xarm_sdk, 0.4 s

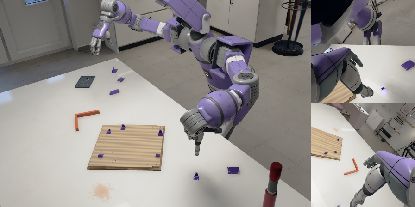R 472 -328 316, 0 0 -100, 91 42 0, 96, tips 15 -12 123, 21 106 124, 4 106 125, -13 107 122. L 452 427 172, -3 -3 -100, 61 79 -4, 46, tips 15 -4 125, 15 -88 125, 6 -43 74, -10 -41 66. Base. Camera 1055 1163 983, -42 -72 -55, -84 54 -6
right.set_servo_cartesian([471.6, -328.4, 316.1, -179.9, 0.1, 115.0])
right.set_gripper_position(850)
right.move_thumb(15.0, -12.0, 123.1)
right.move_index(21.1, 105.7, 124.2)
right.move_middle(4.0, 106.2, 125.3)
right.move_ring(-12.5, 106.7, 121.6)
left.set_servo_cartesian([452.1, 427.4, 172.1, -177.5, -0.1, 142.2])
left.set_gripper_position(410)
left.move_thumb(15.0, -4.3, 124.7)
left.move_index(15.0, -87.9, 125.4)
left.move_middle(6.3, -43.5, 74.4)
left.move_ring(-9.8, -40.5, 66.2)
base.move(0.0, 0.0, 0.0)

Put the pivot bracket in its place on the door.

right.set_servo_cartesian([471.8, -328.2, 315.8, -179.8, 0.1, 115.0])
left.set_servo_cartesian([452.1, 427.8, 146.1, -177.5, -0.1, 142.2])
left.set_gripper_position(203)
left.move_thumb(15.1, -20.0, 124.8)
left.move_index(15.0, -67.2, 125.5)
left.move_middle(6.3, -43.5, 74.6)
left.move_ring(-9.8, -40.5, 66.4)
base.move(-0.1, -0.1, 0.0)
